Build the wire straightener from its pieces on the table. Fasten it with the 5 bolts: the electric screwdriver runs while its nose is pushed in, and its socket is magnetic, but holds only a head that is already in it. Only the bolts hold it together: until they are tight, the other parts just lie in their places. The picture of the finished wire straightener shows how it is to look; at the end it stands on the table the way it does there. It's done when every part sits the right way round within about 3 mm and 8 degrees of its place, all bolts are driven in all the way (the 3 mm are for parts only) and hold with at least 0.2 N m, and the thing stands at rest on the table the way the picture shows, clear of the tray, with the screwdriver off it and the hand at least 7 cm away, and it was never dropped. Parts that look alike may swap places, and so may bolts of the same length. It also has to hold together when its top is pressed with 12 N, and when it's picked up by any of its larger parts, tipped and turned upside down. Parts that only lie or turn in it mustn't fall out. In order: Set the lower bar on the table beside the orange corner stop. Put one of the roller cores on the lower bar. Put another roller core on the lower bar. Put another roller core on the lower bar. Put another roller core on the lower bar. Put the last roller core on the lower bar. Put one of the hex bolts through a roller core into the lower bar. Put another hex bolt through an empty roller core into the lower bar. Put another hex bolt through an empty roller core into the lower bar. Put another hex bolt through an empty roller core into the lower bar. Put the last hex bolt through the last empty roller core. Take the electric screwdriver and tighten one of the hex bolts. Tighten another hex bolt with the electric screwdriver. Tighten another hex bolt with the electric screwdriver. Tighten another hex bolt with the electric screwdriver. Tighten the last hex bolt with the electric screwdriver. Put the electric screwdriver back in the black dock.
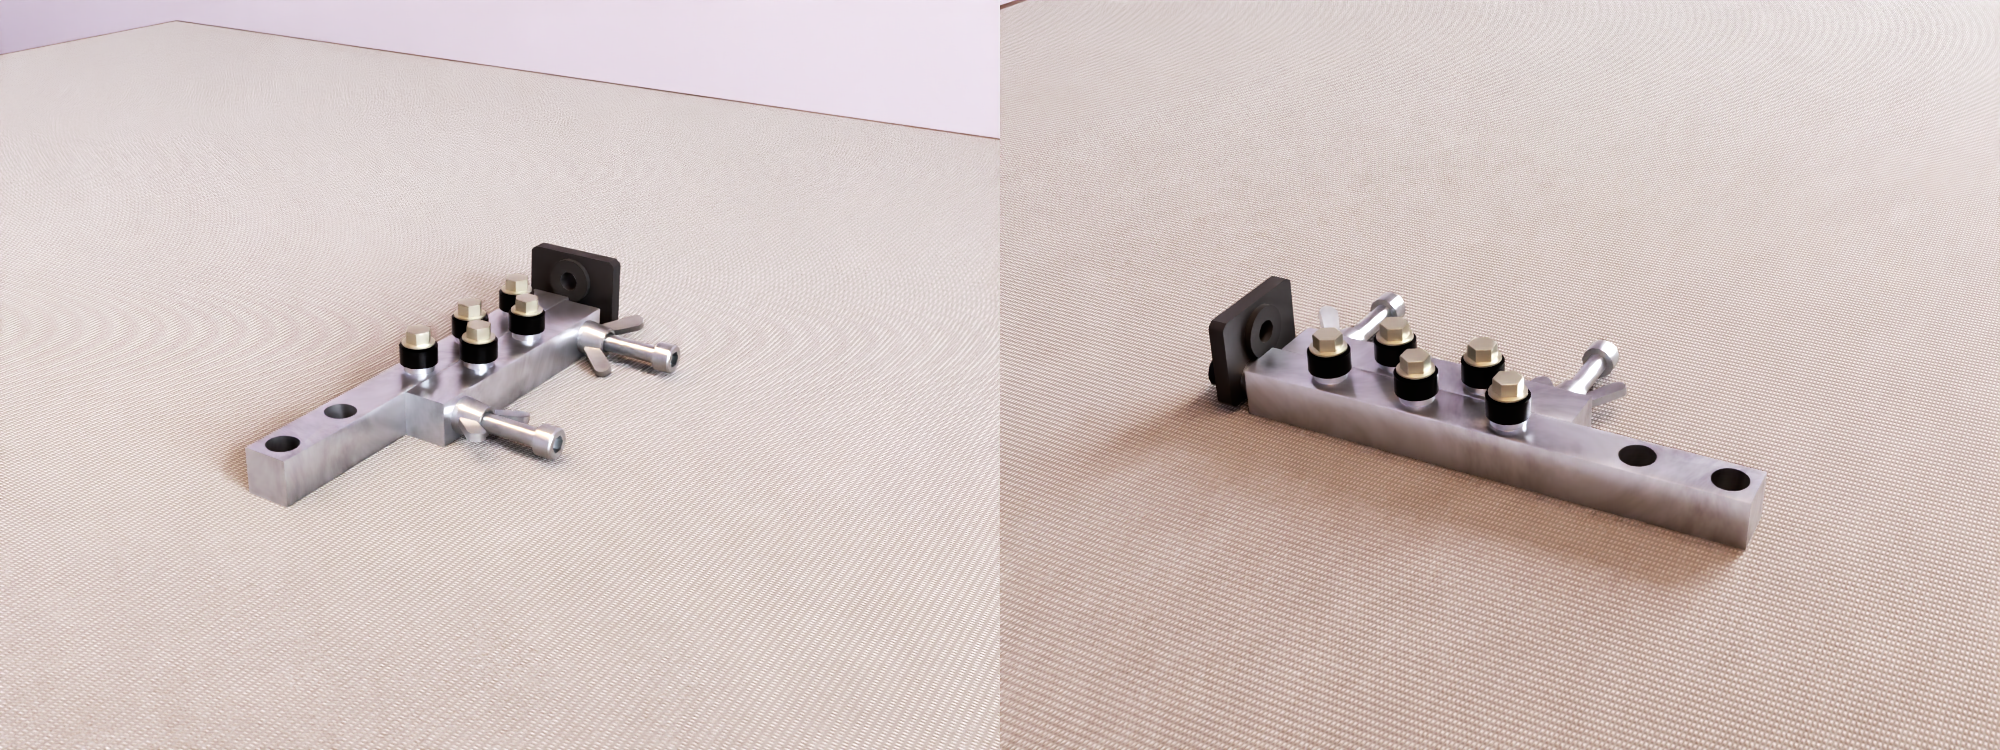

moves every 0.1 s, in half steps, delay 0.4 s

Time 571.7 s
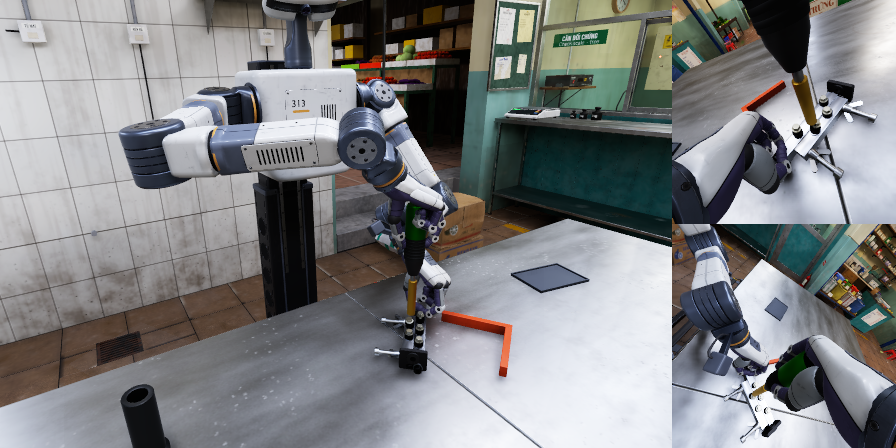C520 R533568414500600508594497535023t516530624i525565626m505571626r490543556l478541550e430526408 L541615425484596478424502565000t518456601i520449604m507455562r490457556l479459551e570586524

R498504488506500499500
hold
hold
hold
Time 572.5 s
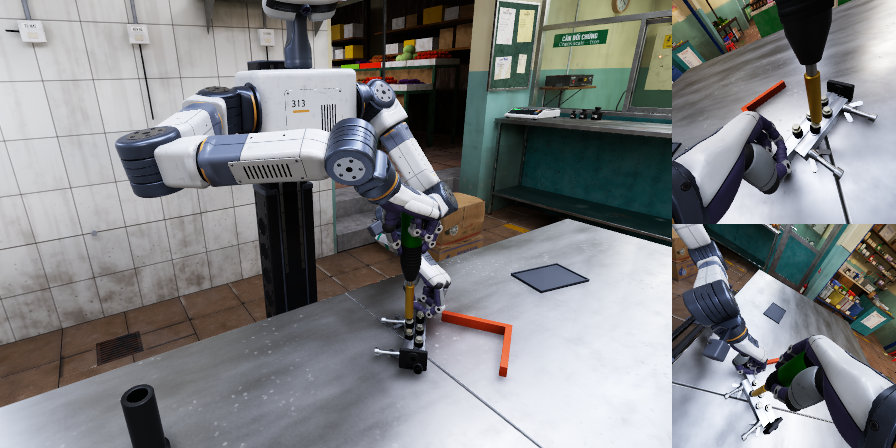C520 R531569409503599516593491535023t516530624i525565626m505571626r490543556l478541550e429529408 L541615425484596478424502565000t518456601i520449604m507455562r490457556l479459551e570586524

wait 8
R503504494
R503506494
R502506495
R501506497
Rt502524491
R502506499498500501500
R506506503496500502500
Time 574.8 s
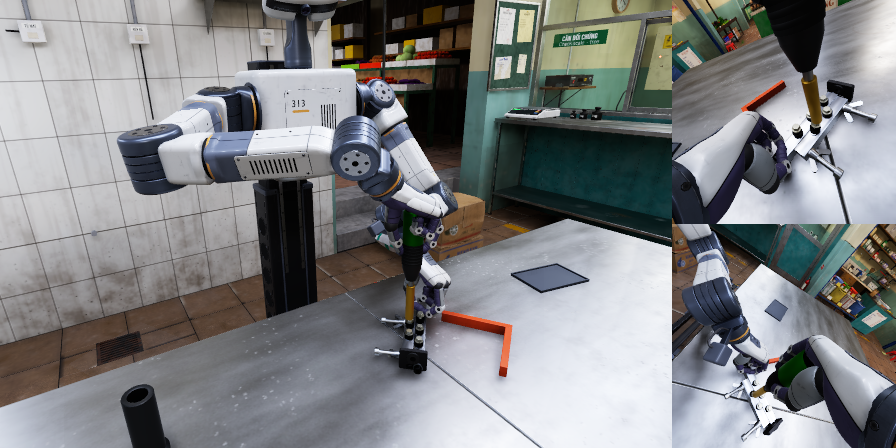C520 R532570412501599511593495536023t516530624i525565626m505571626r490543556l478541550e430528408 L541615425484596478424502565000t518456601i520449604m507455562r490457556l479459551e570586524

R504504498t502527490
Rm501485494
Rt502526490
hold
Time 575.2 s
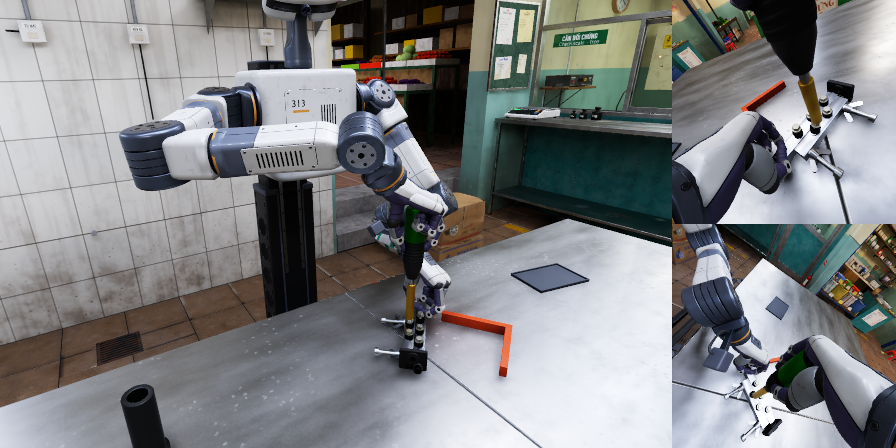C520 R533570414500600507593498536023t516529624i524565625m505570626r490543556l478541550e431527408 L541615425484596478424502565000t518456601i520449604m507455562r490457556l479459551e570586524

hold
hold
hold
hold
hold
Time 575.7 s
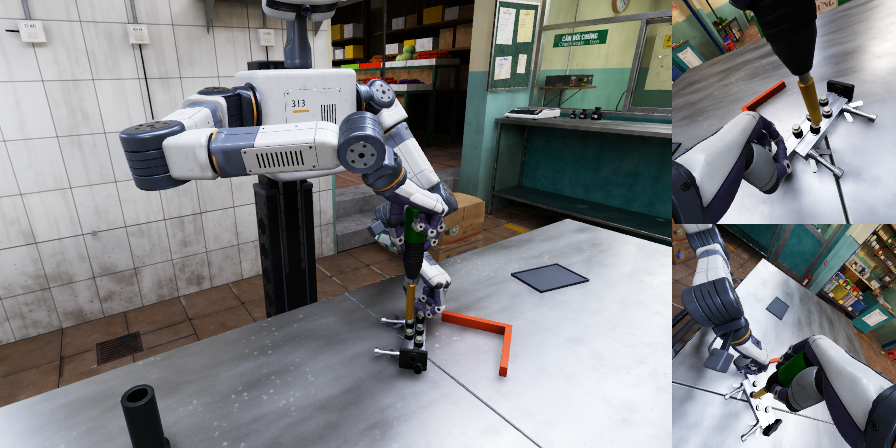C520 R533570414500600507593498536023t516529624i524565625m506570626r490543556l478541550e431527408 L541615425484596478424502565000t518456601i520449604m507455562r490457556l479459551e570586524

hold
hold
Ri498490497
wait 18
Ri499490497
hold
hold
hold
Rt502527490
hold
hold
hold
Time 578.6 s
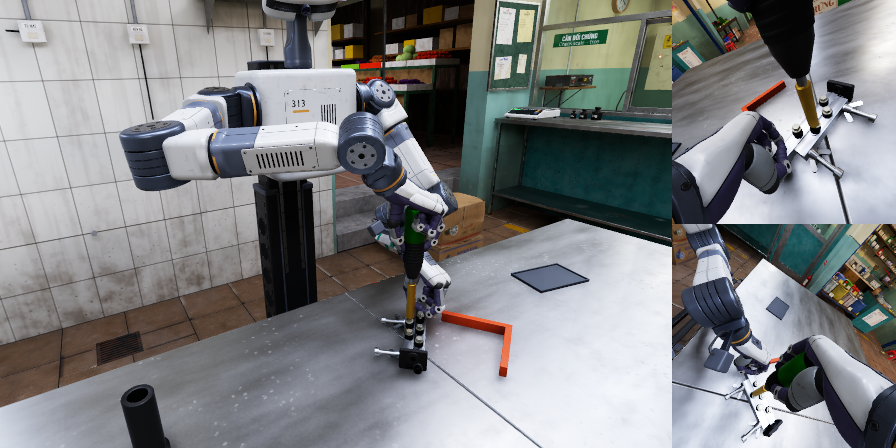C520 R533570414500600508593497536023t516529624i525565625m506571626r490543556l478541550e431527408 L541615425484596478424502565000t518456601i520449604m507455562r490457556l479459551e570586524

Rm499484494
R504504500
R506504503
R506504503
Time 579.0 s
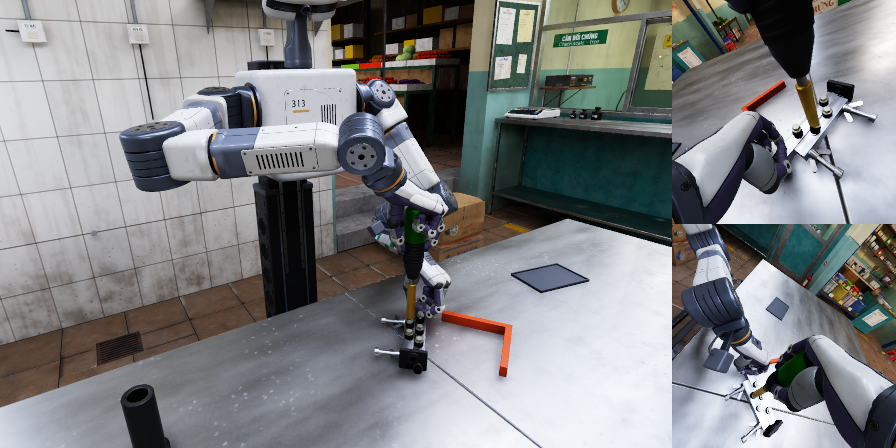C520 R533570414500600508593497536023t516529624i525565625m506571626r490543556l478541550e431527408 L541615425484596478424502565000t518456601i520449604m507455562r490457556l479459551e570586524

R506504503
R505506502
R504506500
R504504500t503526490
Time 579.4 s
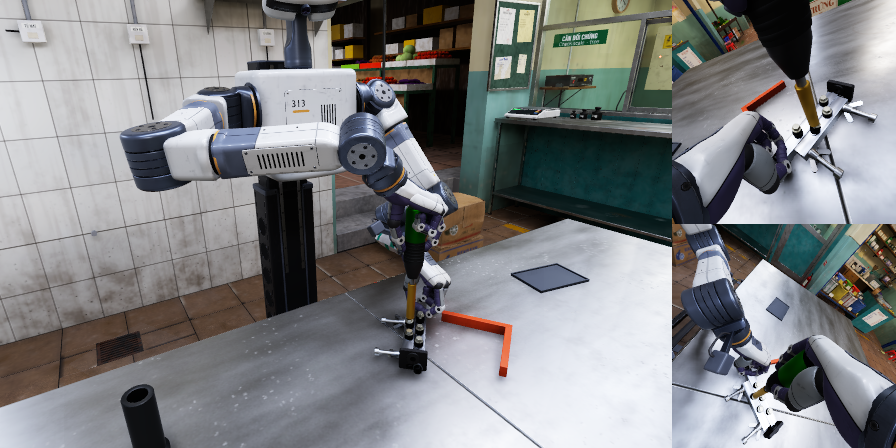C520 R533570415500600508593497536023t516529624i525565625m505570626r490543556l478541550e431527408 L541615425484596478424502565000t518456601i520449604m507455562r490457556l479459551e570586524

hold
Rt502527490
Rm501485495
hold
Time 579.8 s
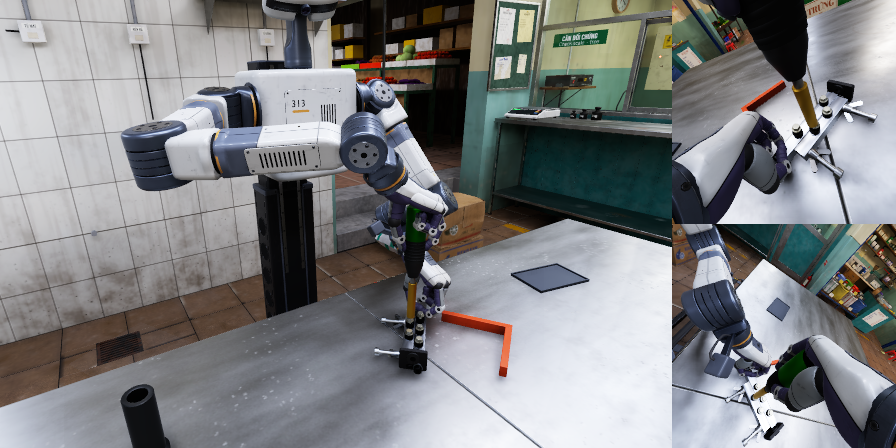C520 R533570416500600508593498536023t516529624i525564625m505570626r490543556l478541550e431527408 L541615425484596478424502565000t518456601i520449604m507455562r490457556l479459551e570586524

hold
Re501518502
hold
hold
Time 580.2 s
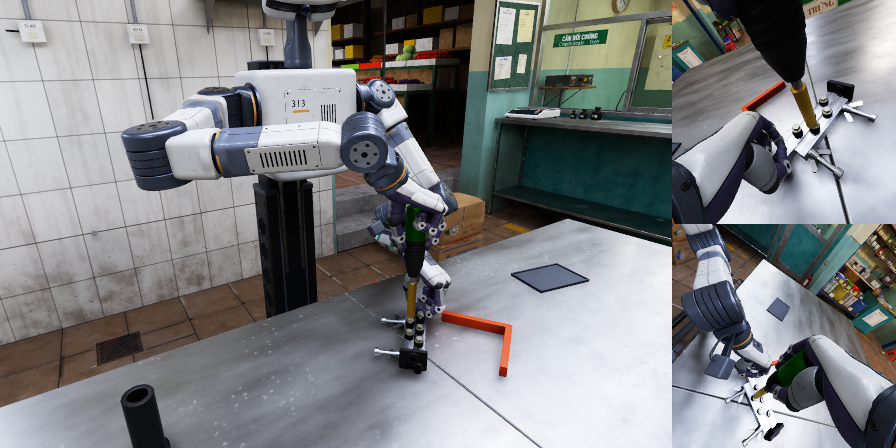C520 R534570416500600508593498536023t516529624i525564625m505570626r490543556l478541550e431527408 L541615425484596478424502565000t518456601i520449604m507455562r490457556l479459551e570586524

hold
Ri497490497
hold
hold
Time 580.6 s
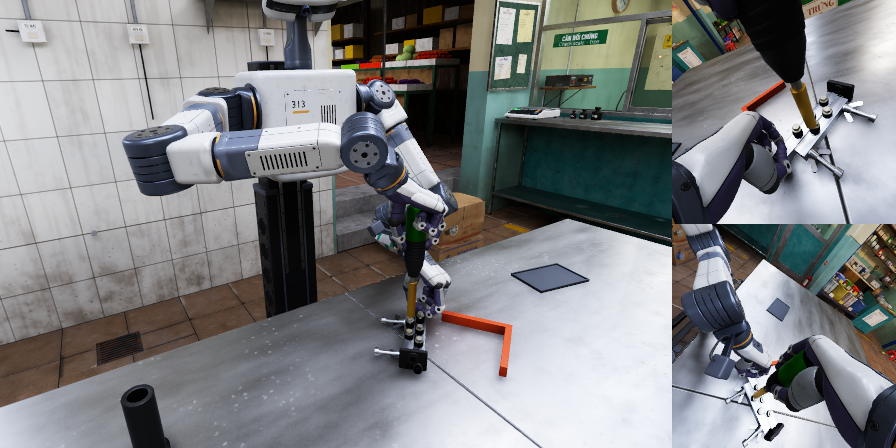C520 R534570416500600508593497536023t516529624i525564625m505570626r490543556l478541550e431529408 L541615425484596478424502565000t518456601i520449604m507455562r490457556l479459551e571586524

hold
hold
hold
hold
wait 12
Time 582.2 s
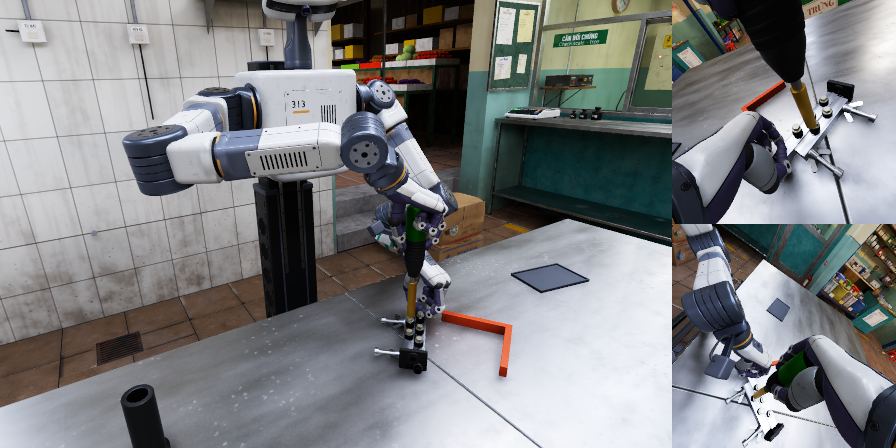C520 R534570416500600508593497536023t516529624i524565625m505570626r490543556l478541550e431529408 L541615425484596478424502565000t518456601i520449604m507455562r490457556l479459551e571586524

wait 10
R504502495
R504494495
R504490495
hold
Rm500484494
hold
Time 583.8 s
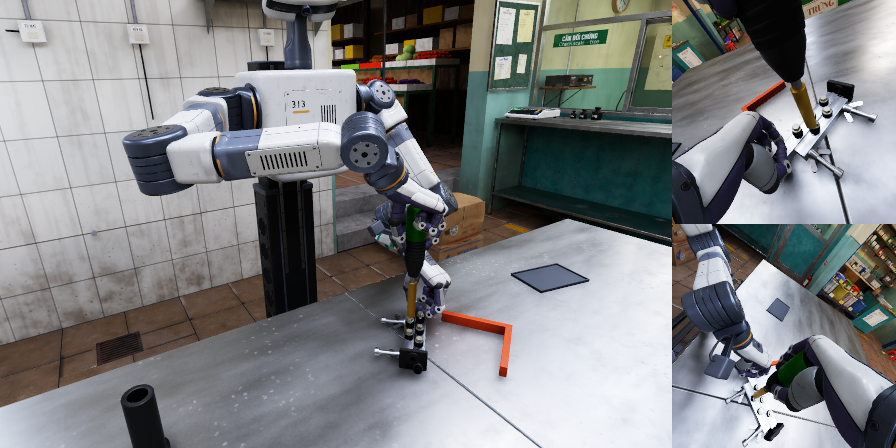C520 R534570416500600508593498536023t516530624i524565625m505571626r490543556l478541550e432529408 L541615425484596478424502565000t518456601i520449604m507455562r490457556l479459551e571586524

hold
hold
R503500496
hold
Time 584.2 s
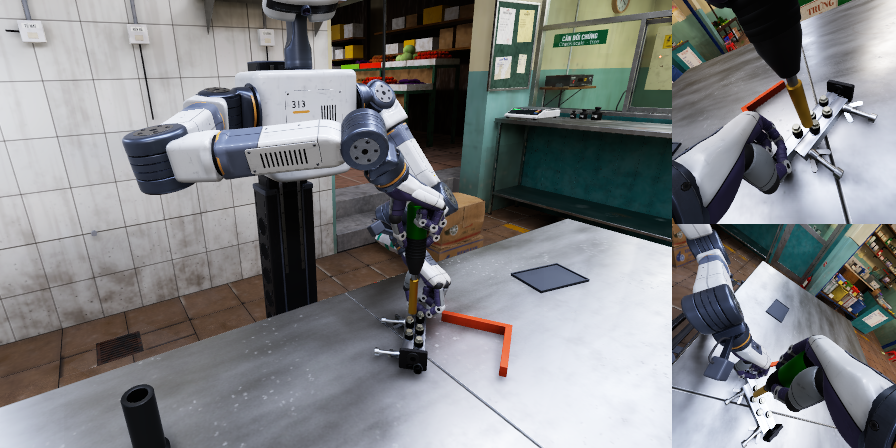C520 R534568416500600508593497536023t516530624i524565625m505571626r490543556l478541550e432528408 L541615425484596478424502565000t518456601i520449604m507455562r490457556l479459551e571586524

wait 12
Rt501526490
hold
hold
hold
hold
hold
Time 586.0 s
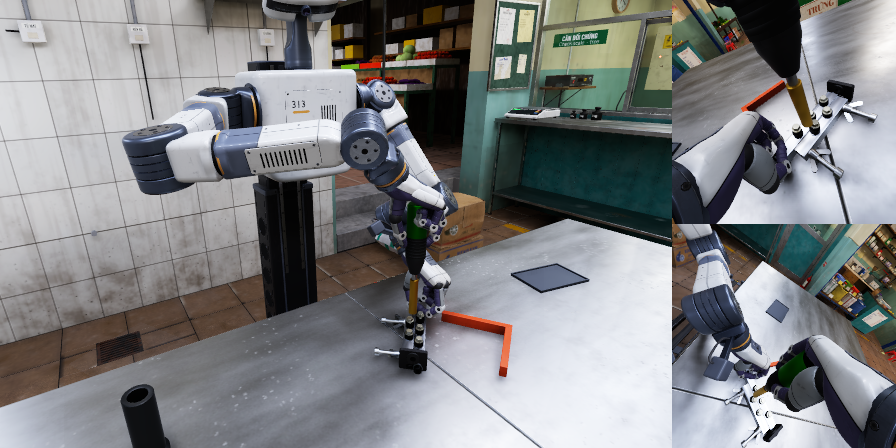C520 R534568416500600508593497536023t516530624i524565625m505571626r490543556l478541550e432528408 L541615425484596478424502565000t518456601i520449604m507455562r490457556l479459551e571586524

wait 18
Rm501483494
hold
hold
hold
hold
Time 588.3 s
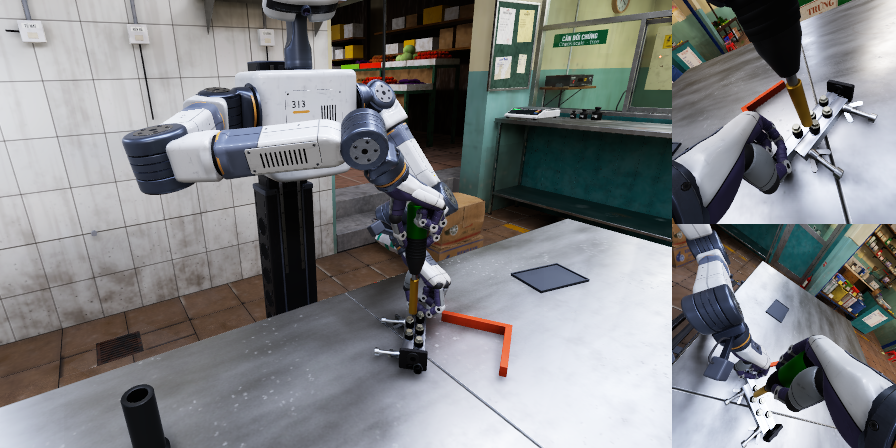C520 R534568416500600508593497536023t516530624i524565625m505571626r490543556l478541550e432528408 L541615425484596478424502565000t518456601i520449604m507455562r490457556l479459551e571586524

hold
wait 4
Rt502527490
hold
hold
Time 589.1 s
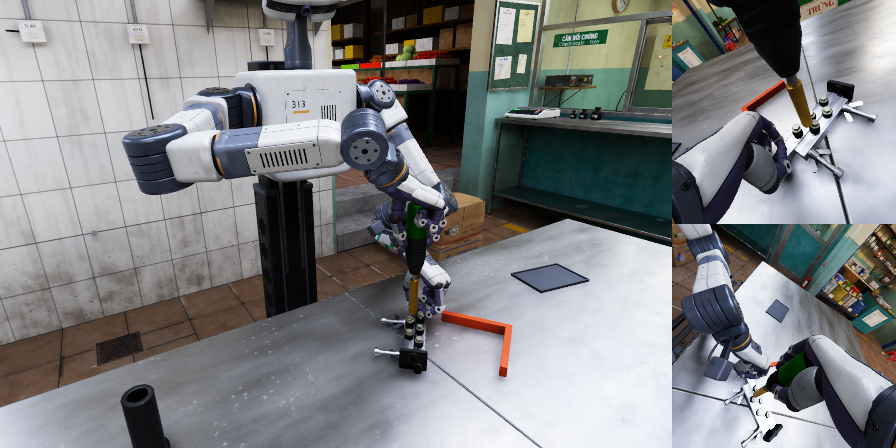C520 R534568416500600508593497536023t516530624i524565625m505571626r490543556l478541550e432528408 L541615425484596478424502565000t518456601i520449604m507455562r490457556l479459551e571586524

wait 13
Rt503527490
hold
hold
hold
hold
hold
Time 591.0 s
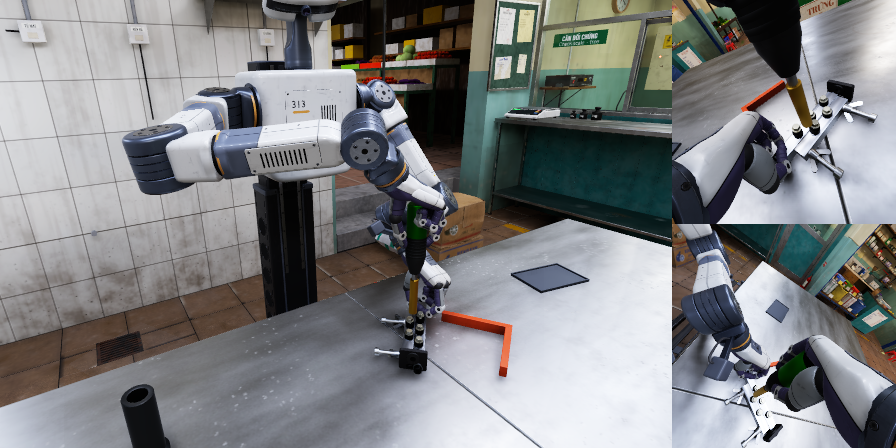C520 R534568416500600508593497536023t516530624i524565625m505571626r490543556l478541550e432528408 L541615425484596478424502565000t518456601i520449604m507455562r490457556l479459551e571586524

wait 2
R502500495
R499500487504500500500
R497500481506500499500
R493502479508500498500
R493502479508500498500
R495502478510500497500
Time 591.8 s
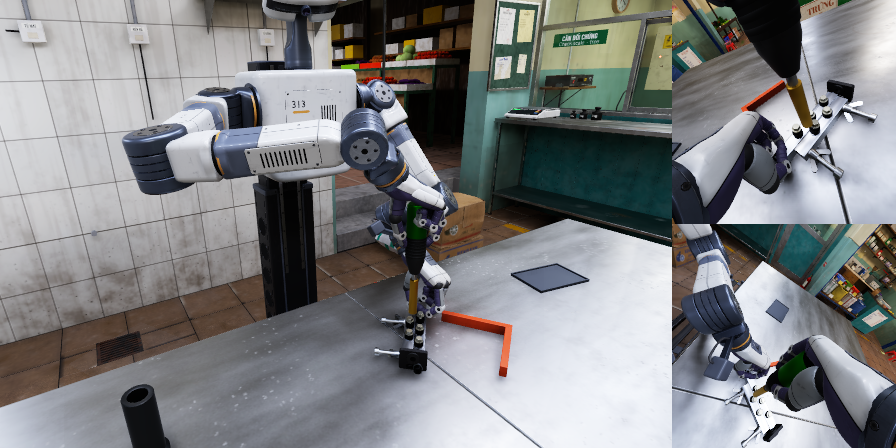C520 R534568415500600509593496536023t516530624i524565625m505571626r490543556l478541550e431528408 L541615425484596478424502565000t518456601i520449604m507455562r490457556l479459551e571586524

R496502480508500498500
R496502484506500499500i498490497
R499502489
R501502493
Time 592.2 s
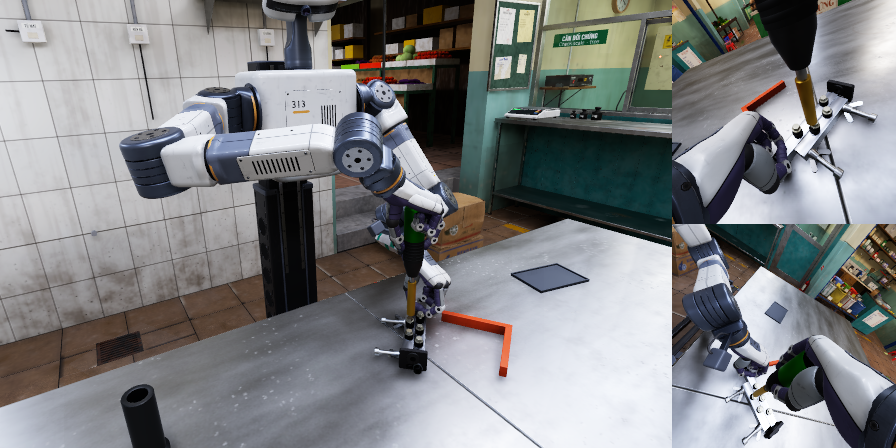C520 R532568412502599515593493536023t516530624i524565625m505571626r490543556l478541550e430530408 L541615425484596478424502565000t518456601i520449604m507455562r490457556l479459551e571586524

hold
R501500497
hold
hold
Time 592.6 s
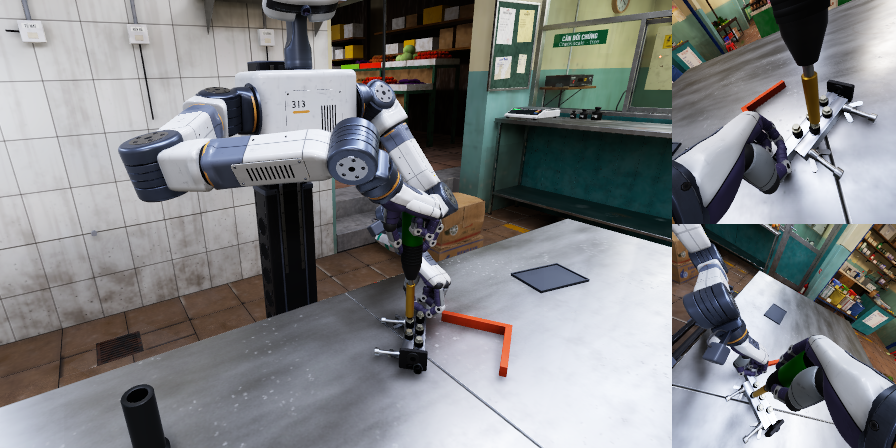C520 R531569410503598518593491535023t516530624i524565625m505571626r490543556l478541550e430531408 L541615425484596478424502565000t518456601i520449604m507455562r490457556l479459551e571586524

hold
hold
Rt502527489
hold
hold
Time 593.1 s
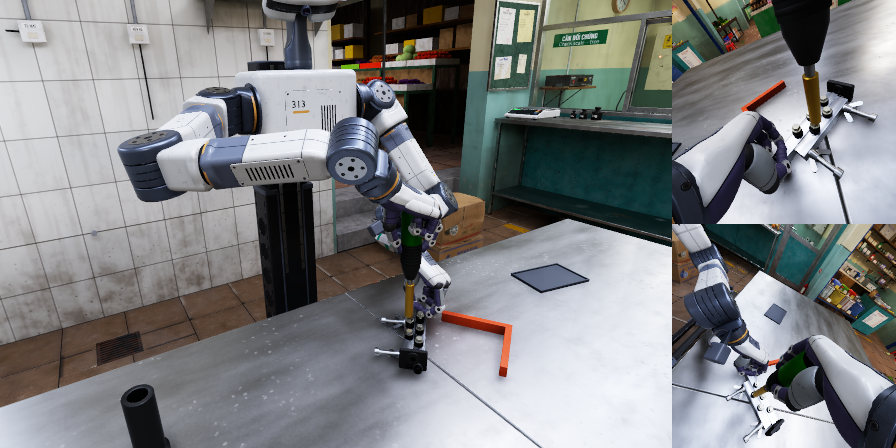C520 R531569410503598518593491535023t516530624i524565625m505571626r490543556l478541550e429531408 L541615425484596478424502565000t518456601i520449604m507455562r490457556l479459551e571586524

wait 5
R504502495
R506502494
R506502494
R504502495
hold
hold
hold
hold
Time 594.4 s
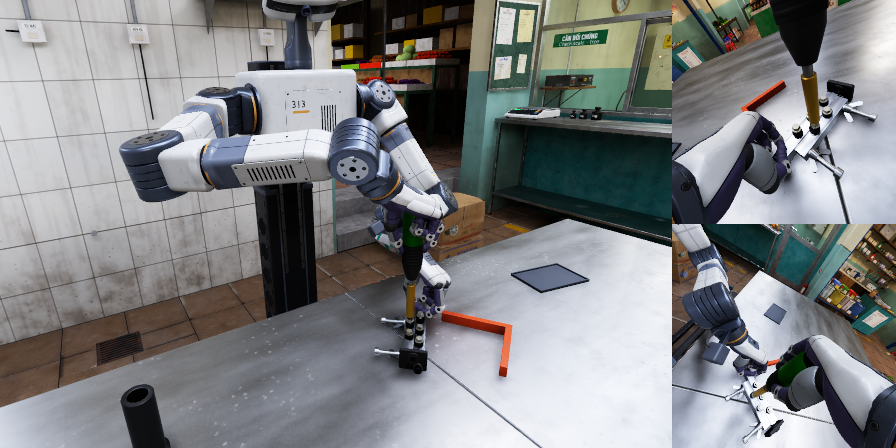C520 R531569410503598518593491535023t516530624i524565625m505571626r490543556l478541550e430531408 L541615425484596478424502565000t518456601i520449604m507455562r490457556l479459551e571586524

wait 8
R502502495
R502504495
R501506493
R502506495
R502506495
R501506497
R502506499500500500500
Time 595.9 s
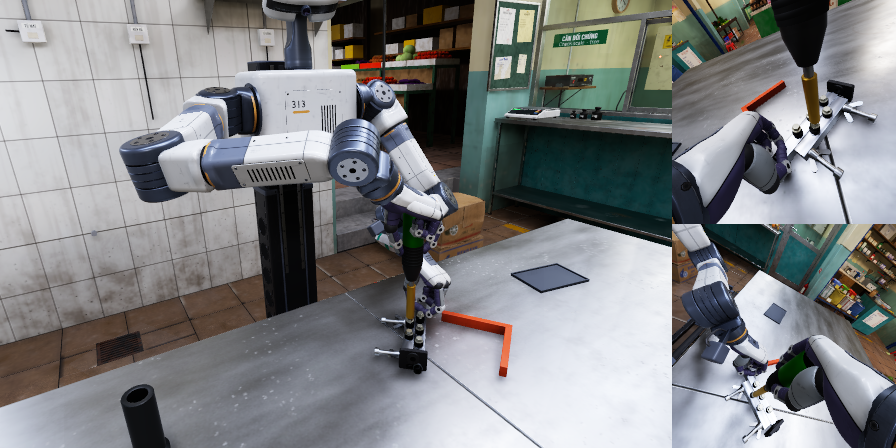C520 R531569410503598518593491535023t516530624i524565625m505571626r490543556l478541550e430531408 L541615425484596478424502565000t518456601i520449604m507455562r490457556l479459551e571586524

R505506504498500501500
R507506508496500502500
R507506508495500503500t502526490
R508504507495500503500
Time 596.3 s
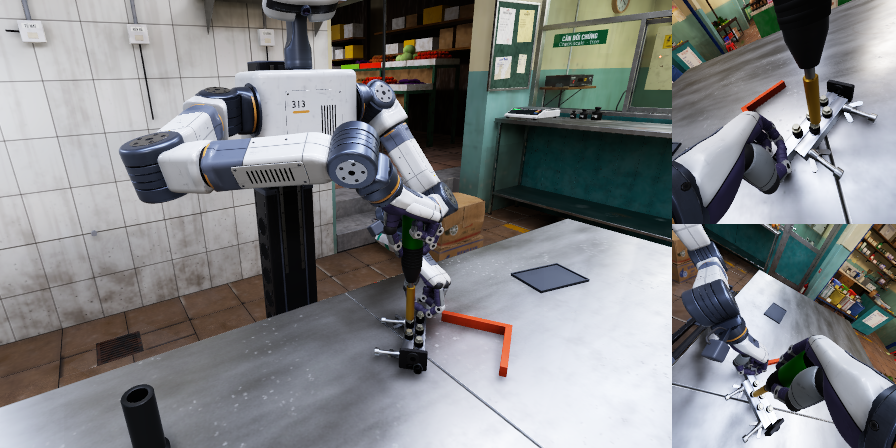C520 R531570410503598517593491535023t516530624i524565625m505571626r490543556l478541550e429532408 L541615425484596478424502565000t518456601i520449604m507455562r490457556l479459551e571586524

R508504507496500502500
R507504508496500502500
R507506508496500502500
R507504505498500501500
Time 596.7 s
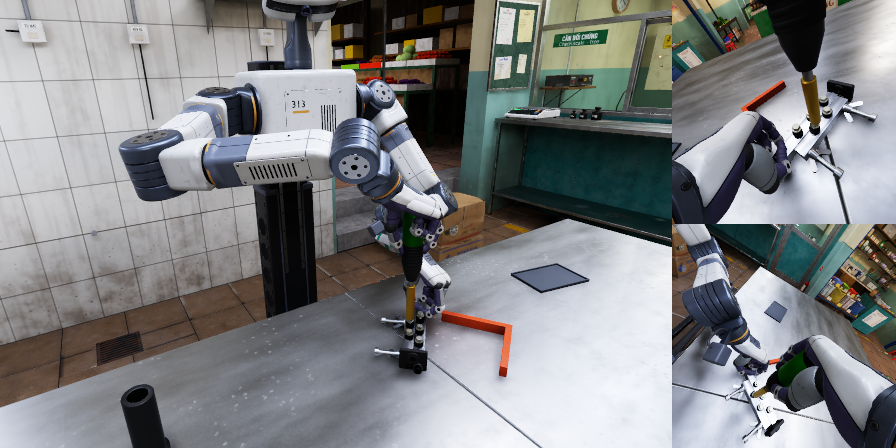C520 R532570412502599513593494535023t516530624i524565625m505571626r490543556l478541550e430530408 L541615425484596478424502565000t518456601i520449604m507455562r490457556l479459551e571586524

R505504502
hold
hold
hold
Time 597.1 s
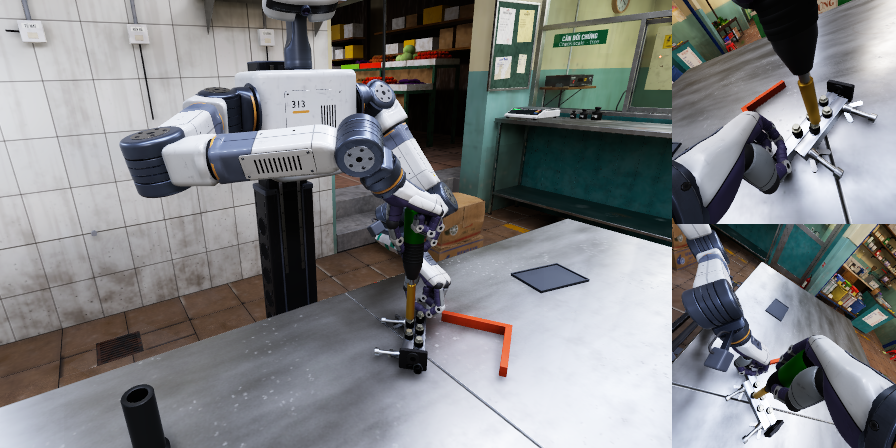C520 R532570414500600510593496536023t516529624i524565625m505571626r490543556l478541550e431529408 L541615425484596478424502565000t518456601i520449604m507455562r490457556l479459551e571586524

hold
hold
hold
hold
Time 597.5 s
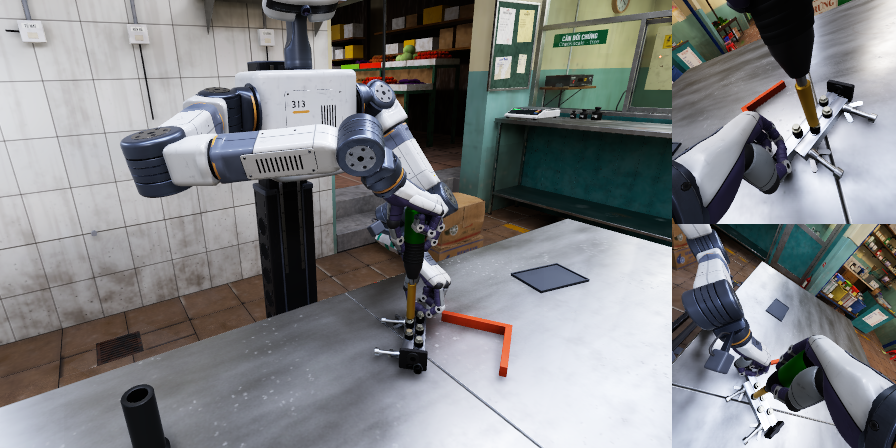C520 R533570414500599510593496536023t516530624i524565625m505571626r490543556l478541550e431529408 L541615425484596478424502565000t518456601i520449604m507455562r490457556l479459551e571586524

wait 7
Rt501527489
Ri499491497
hold
Rt502526490
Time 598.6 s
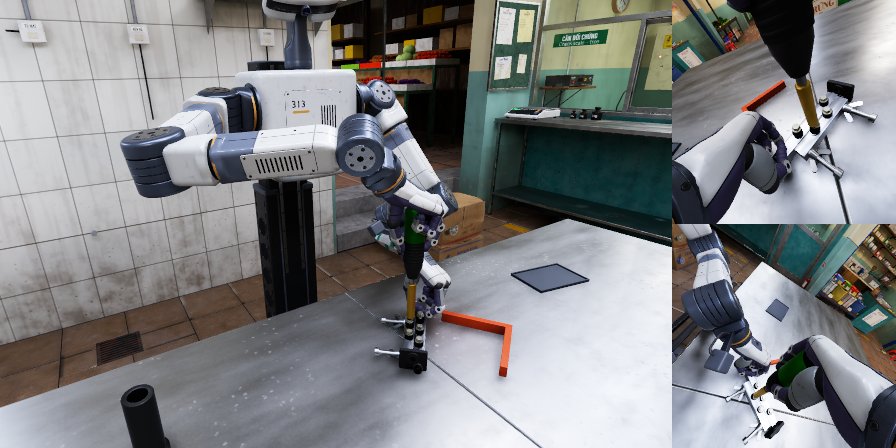C520 R533570414500599510593496535023t516530624i524565625m505571626r490543556l478541550e431529408 L541615425484596478424502565000t518456601i520449604m507455562r490457556l479459551e571586524

hold
Ri498491498
hold
Rt502527489
